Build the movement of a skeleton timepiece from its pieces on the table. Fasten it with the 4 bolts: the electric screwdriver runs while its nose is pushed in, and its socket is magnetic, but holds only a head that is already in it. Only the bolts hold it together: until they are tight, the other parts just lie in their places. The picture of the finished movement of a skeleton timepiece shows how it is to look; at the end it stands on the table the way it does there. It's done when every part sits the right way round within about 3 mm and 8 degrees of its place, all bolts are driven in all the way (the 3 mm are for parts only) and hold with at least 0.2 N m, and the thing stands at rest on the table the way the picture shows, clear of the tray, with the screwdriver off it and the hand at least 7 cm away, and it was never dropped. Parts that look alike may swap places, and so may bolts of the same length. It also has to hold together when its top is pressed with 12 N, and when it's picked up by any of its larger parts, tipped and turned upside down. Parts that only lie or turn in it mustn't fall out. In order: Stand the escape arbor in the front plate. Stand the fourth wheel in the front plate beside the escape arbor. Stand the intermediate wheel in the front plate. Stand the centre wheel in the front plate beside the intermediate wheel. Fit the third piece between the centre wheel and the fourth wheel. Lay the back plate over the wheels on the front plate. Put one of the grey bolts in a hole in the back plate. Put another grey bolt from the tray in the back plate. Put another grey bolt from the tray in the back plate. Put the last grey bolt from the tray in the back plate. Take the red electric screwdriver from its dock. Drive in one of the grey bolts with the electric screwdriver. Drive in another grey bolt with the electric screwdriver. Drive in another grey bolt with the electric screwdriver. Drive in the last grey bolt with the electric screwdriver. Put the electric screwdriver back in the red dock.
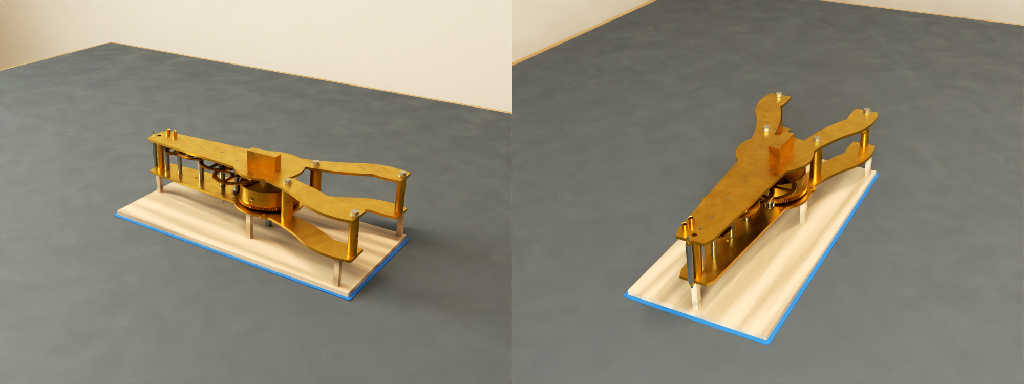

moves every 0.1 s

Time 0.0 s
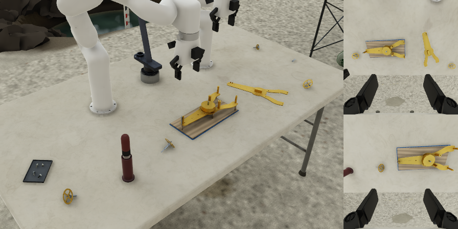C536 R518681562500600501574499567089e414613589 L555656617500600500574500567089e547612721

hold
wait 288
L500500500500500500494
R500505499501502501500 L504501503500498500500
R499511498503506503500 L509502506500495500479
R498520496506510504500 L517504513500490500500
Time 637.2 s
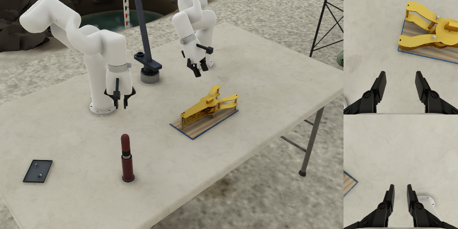C536 R449716555501599489400501497026e364645626 L538721636542587474446501416061e513629750

R470510473489507501500
R470510473489507501500
R472509475489507502500
R472509475489507502500e517501525
R473508474489507502500
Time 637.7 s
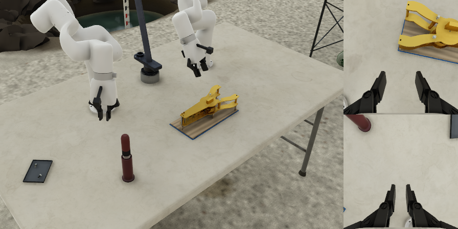C536 R434722541497596471401500510022e370648641 L537721636541587474446501416061e513629750

R474509473489507502500
R473510472488507502500e526474502
R472510472488507503500
R471508472489507503500
R472508474489507503500e520467473
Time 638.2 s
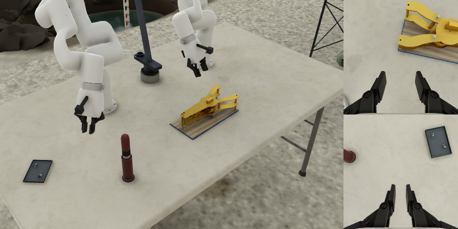C536 R420726525489588454403500523022e384633639 L537721636541587474446501416061e513629750

R472509474489507503500
R472510475490506503500
R471510475490507504500
R471510476490507504500e493491463
R472509475490507504500
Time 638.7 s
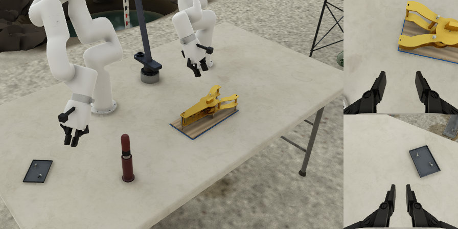C536 R405732512477577441407500536022e387622619 L537721636541587474446501416061e513629750

R471509474490507504500
R474508476491506505500
R473507476491507505500
R475508476491507505500
R476508477492506505500
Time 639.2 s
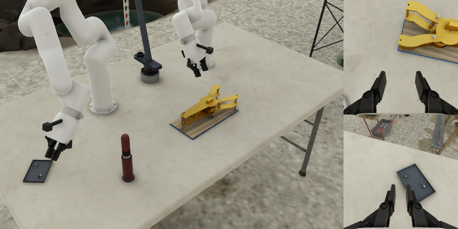C536 R391736498464563432412500547022e380623602 L537721636541587474446501416061e513629750

R479507480493506504500
R483506485495505503500
R488504490497503503500
R493502495498502502500
hold
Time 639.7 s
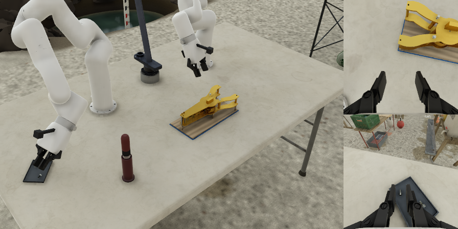C536 R382739490455555429415500553022e374629594 L537721636541587474446501416061e513629750

hold
hold
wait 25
R500501500500500500497
R499504498500500500507
R498507497500500500490
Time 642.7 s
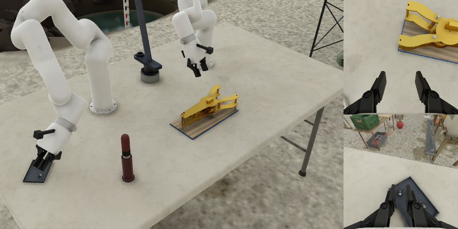C536 R382740490455555429416500554021e373630593 L537721636541587474446501416061e513629750

R497509496500500500497
R498511496500499500495
R498510498
R500508500
R500506500
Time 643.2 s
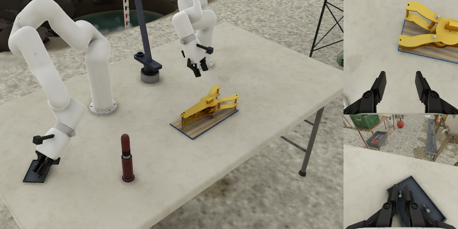C536 R381745489455555429415500553014e369634590 L537721636541587474446501416061e513629750

R500505499
hold
R500500500
Re503497498
hold
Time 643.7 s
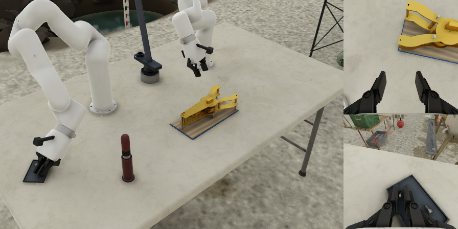C536 R381746489455555429415500553014e368635589 L537721636541587474446501416061e513629750

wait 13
R500500499
hold
R500500499
hold
hold
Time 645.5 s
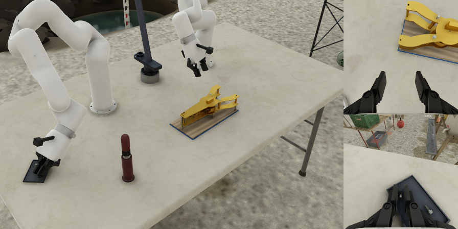C536 R381746488455555429415500553014e369635588 L537721636541587474446501416061e513629750

hold
hold
hold
R501501500
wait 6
R500501500
R500502500
R500502500
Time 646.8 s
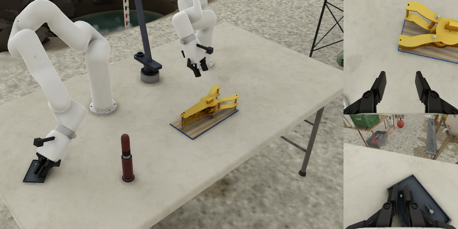C536 R382747488455555429415500553014e368635588 L537721636541587474446501416061e513629750

hold
R500502500
hold
hold
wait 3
Re482518512
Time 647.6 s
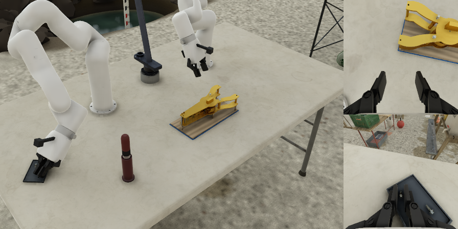C536 R382747488455554429415500553013e368636588 L537721636541587474446501416061e513629750

hold
hold
R500502501
R500502501
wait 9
R500502501501501500486
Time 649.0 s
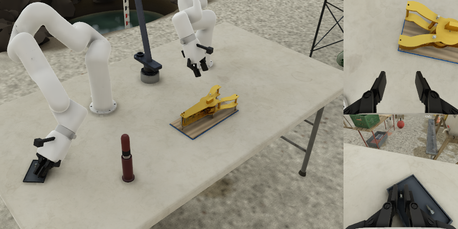C536 R381747488455554429415500553014e363640591 L537721636541587474446501416061e513629750

hold
R500502501500500499500
hold
R499500502
R499502501
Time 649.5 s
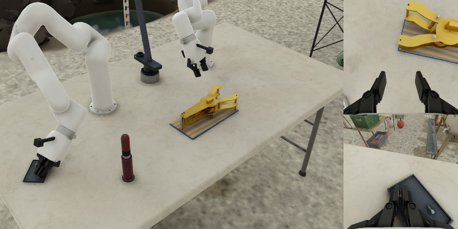C536 R382747488456554429415501553008e363640591 L537721636541587474446501416061e513629750

hold
hold
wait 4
R500500500
R499496500
R499489499
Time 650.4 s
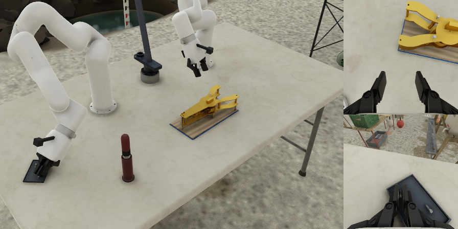C536 R381746488455555429416500554008e363640591 L537721636541587474446501416061e513629750

R500482499
R501479500
R500484500
R499490500
R499495500
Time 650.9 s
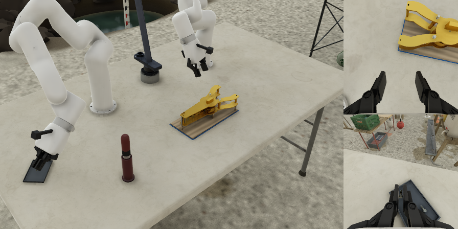C536 R381738488456555429416501553008e367634597 L537721636541587474446501416061e513629750

hold
hold
hold
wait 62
Le512491496
Le525483492
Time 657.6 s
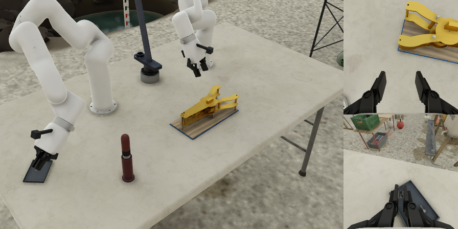C536 R381738488455555429416501554008e368634597 L537721636541587474446501416061e515628749

Le530482489
Le530484489
Le531485488
Le530488488
Le530489487
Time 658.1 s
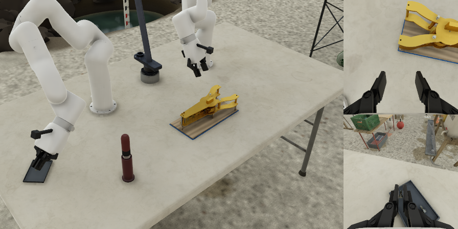C536 R381738488455555429416500554008e368634597 L538721636541587474446500416061e531619744

Le530491487
R503499502501499500500 L499500503501500501500e524495493
R509498505502498499500 L497499508502501502500
R519496508504495497500e511489507 L494495518504501505500
R531494512507492496500 L490490530506502508500
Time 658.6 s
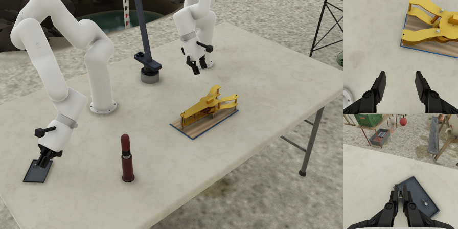C536 R387737491461559429413500549008e370632598 L536720642536590476444500417061e543619745

R541492517510490495500 L487487539508503511500
R546491521512489495500 L485486543510504513500e544535540
R547490523512488495500 L483485545511505514500
R549490523512487495500 L482485547512504514500
R549490522513487495500 L486490540510505510500
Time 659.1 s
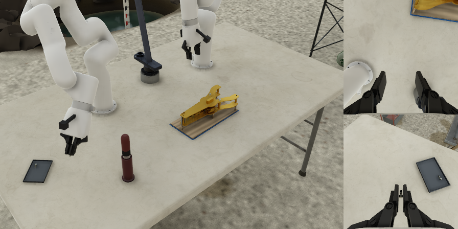C536 R412731503481576438404499529008e381624607 L527712665512599489438499422061e565639766

R550488521513487496500e511495515 L494501526504506503500
R548487521513488496500 L503510507499505496500
R547486520513488497500e493506511 L509514490494503492500
R546487520513488498500 L513516480491503490500
R546490523513488499500 L515517477491502490500
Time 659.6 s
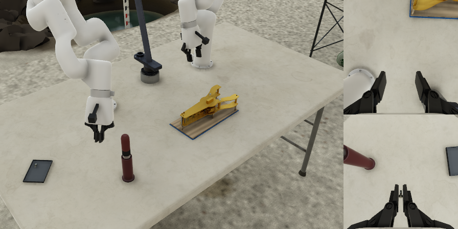C536 R437725515497589455400500507008e381624613 L530718664521596481431501427061e567644769

R549490525514487499500e486507483 L515517475490502489500
R550490524514487499500 L513517475489502489500e478479490
R549490522514488500500 L513517476488503490500e490474479
R549490522514488502500 L514519476488503490500e499467463
R547489521513488502500 L513518477488503490500e485466461
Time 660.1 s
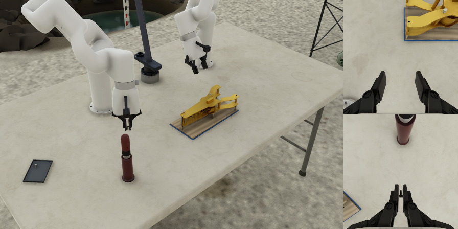C536 R463719528503598479401499483008e379624600 L538728650538585463429501430061e559629757

R549487522514487502500 L513517477487503489500
R549487523513487503500e529488467 L512515477488503490500
R548489525512487503500 L510516480490503491500
R544494527510488503500 L508514484492502494500
R543498531508488503500e536490485 L505511489494502496500
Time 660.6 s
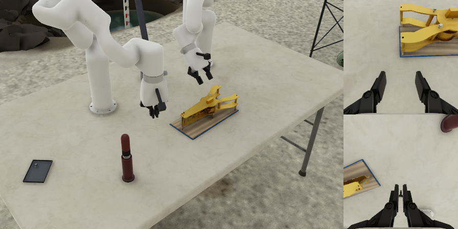C536 R486714540501600499407500463008e395618586 L544735641549571449427502432061e537615734

R540500535505487502500 L503505492496502498500
R535500537504488501500 L501501497498501499500
R535500539503488501500
R535500539503488501500e532494503
R536501539503488501500
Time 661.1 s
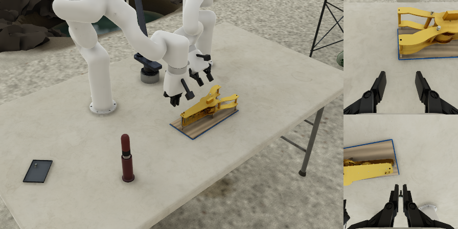C536 R508714563496600506420500440008e413614585 L544736639549568446426501433061e536614729

R537502539503488502500
R538503539503487502500
R537503535503488501500
R535502535502488501500
R534500537502488501500
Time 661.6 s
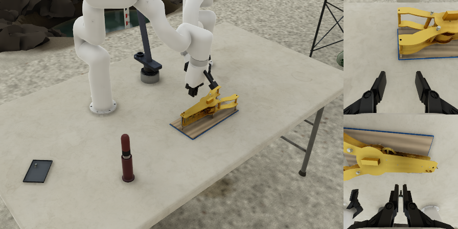C536 R527716585490599509436501423008e436613601 L544736639549568446426501433061e536614729

R534499539502487502500e536511537
R534501538502488502500
R536501540502488502500
R535502536502488503500
R536501536502488503500
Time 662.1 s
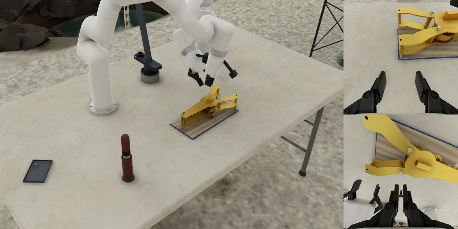C536 R546716606483598509456501410008e455621618 L544736639549568446426501433061e536614729

R534502537502488503500
R533503535502489502500e531527514
R529505529502490502500
R521511522501493502500
R512518511500496501500
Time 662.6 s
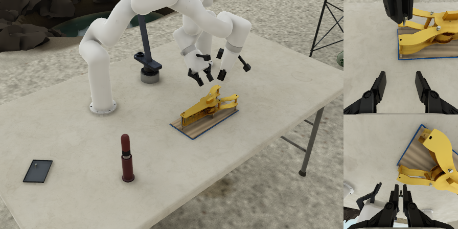C536 R560720622477597508473501404008e470635625 L544736639549568446426501433061e536614729

R505520503
R502516499
R500509500
R500504500
hold
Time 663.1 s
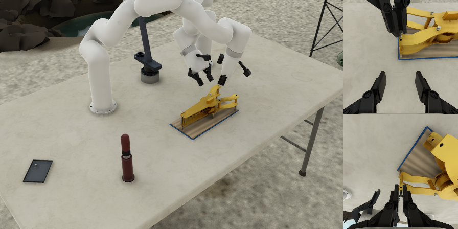C536 R561726623477597508474501404008e473638626 L544736639550568446426501433061e536614729

hold
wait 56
R500501500
R500503500
R500504500
R500505500
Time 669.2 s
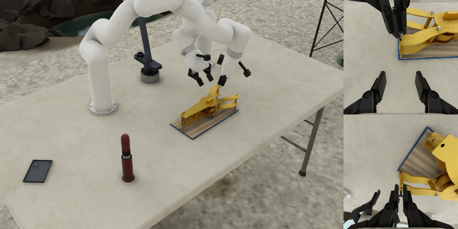C536 R561727623477597508474501404008e473638626 L544736639550568446426501433061e536614729

R500504500
hold
hold
R500500500
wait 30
R500499500
hold
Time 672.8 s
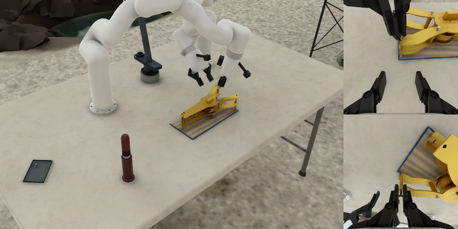C536 R561728622477597508474501404008e473638626 L544736639550568446426501433061e536614729

hold
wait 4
R500501499
hold
R500502500
hold
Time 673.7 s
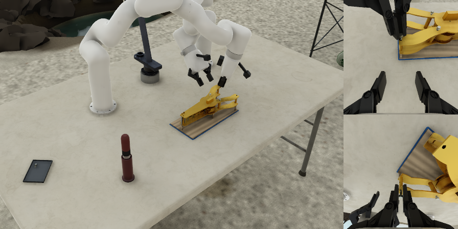C536 R561728622477597508474501404008e473638626 L544736639550568446426501433061e536614729

R500502500
R500501500
R500502500
hold
hold
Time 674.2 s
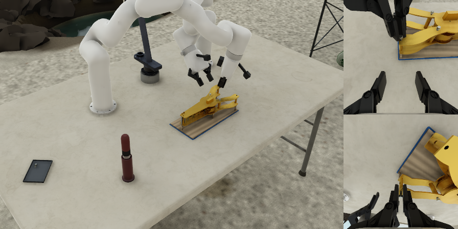C536 R561729622477597508474501404008e473639626 L544736639550568446426501433061e536614729

hold
hold
hold
Re500493484
R500500500500500500514
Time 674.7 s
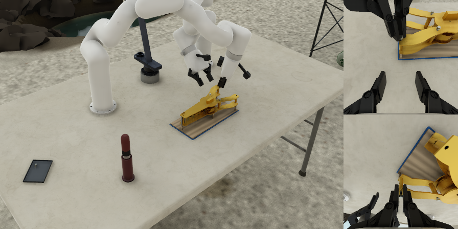C536 R561729622477597507474501404008e474638623 L544736639549568446426501433061e536614729

R500499500501500500507
hold
hold
hold
hold
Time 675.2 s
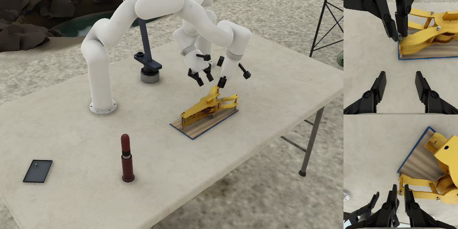C536 R561729622477597508474502404015e474637622 L544736639550568446426501433061e536614729

hold
hold
hold
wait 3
R500498500
R500494500
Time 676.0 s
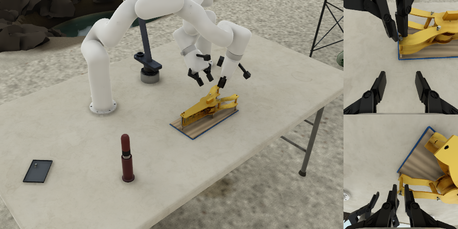C536 R561728622477597508474502404015e474637622 L544736639550568446426501433061e536614729

R500487500
R500480499
R500479499
R500485499
R499491500500500500500
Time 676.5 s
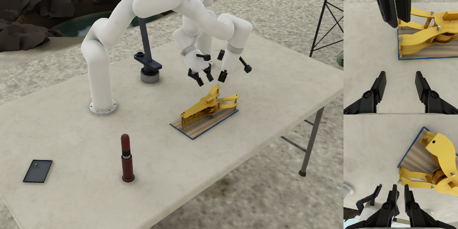C536 R561720622477597508474502404015e472635620 L544736639550568446426501433061e536614729

hold
hold
hold
R500500500
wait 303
R499500499
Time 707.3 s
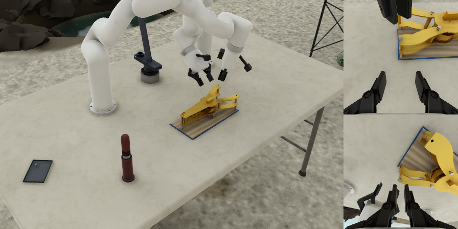C536 R561719622477597508474502404015e471634620 L544736639550568446426501433061e536614729

R496500495500501499500
R492499488499501498504
R486497479499502497500
R480496471499503496500
R474496463498504495500e470476491 L502497499503501503500
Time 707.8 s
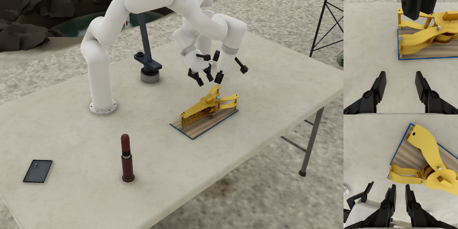C536 R555718613482598507471502404019e464627618 L544736639549568446426501433061e536614729

R471495464498504495500 L505494497507502506500
R471496467498503495500 L507489496511503509500e513505520
R473496465497503495500 L510485495515504512500e526506522
R475497468498503496504 L510483494516505514500e538507519
R476496469498503496500 L511482494518505514500e547508512
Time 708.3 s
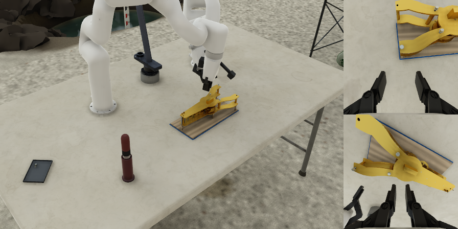C536 R540716594492600505465502406020e448617609 L548730636533585460422501438061e546617740

R477495468498503496500 L511484496520505514500e549508503
R474495466498504496500 L514482496522508515500
R470495461497505496500 L518482497524511515500
R464495461497508497500 L522482494521518512500e521498477
R461496469498509498500 L524487493515526507500
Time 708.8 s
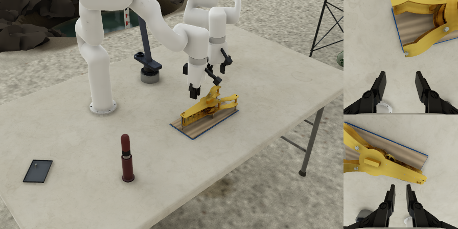C536 R525713574499600501456501410023e429612596 L557720634504600493411500455061e565619736

R457498471499511499503 L526492491508530502500
R455500472500513500500 L526497489503532500500
R456500473500513500500 L524500489501532500500e509500489
R455500472500514501495 L525500489500533500500
R458500475500513501500e462509497 L523500491500532499500
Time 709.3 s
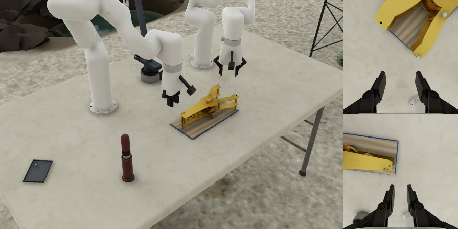C536 R502713558501600501436502423026e405615587 L570719629500600500401500513061e570618728

R457501477500513501500 L524501490499532499500
R455501474500514501500 L524504488496530501500
R455501474499514501500e468511511 L523507488492526504500e521510503
R455501473499514501500 L519510489488520508500
R453502472500514501500 L516514491485513511500
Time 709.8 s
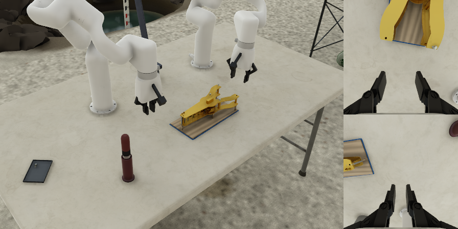C536 R480713546501600500420501439022e386621591 L582721624495600493418500558061e579622727

R455500473500513501500e479510516 L511515493484508512500
R455499473500513501500 L509515495485505513500
R456499474500514500500 L509514494485504513500
R457500476500513500500 L509513494485504513500
R457500475500513501500e495503514 L509513494486504513500
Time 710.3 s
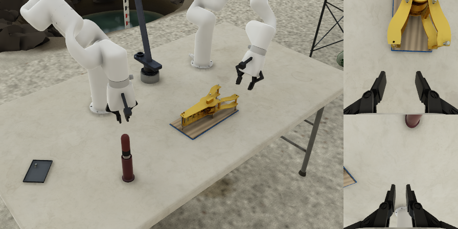C536 R454714530502600501407502464022e378625601 L589729620468588466428500569061e595638737

R456500473499514501500 L509513495486504514500
R458502475498513500500 L507513495487504513500
R460505478496511500500e497503512 L508512496490503511500
R459509481492509499500 L504509497492502509500
R461512485488507499500 L502505499495501506500
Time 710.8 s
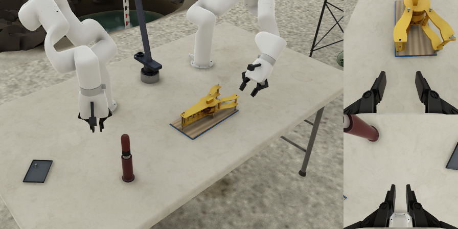C536 R431716517502600494401501485022e375627608 L592736618448570452433500574061e605660745

R462515488485505499500 L501502500497501503500
R465515490484503499500e496512532
R466516493483502499500 L500500500
R466515494482502499500
R467514496482502499500
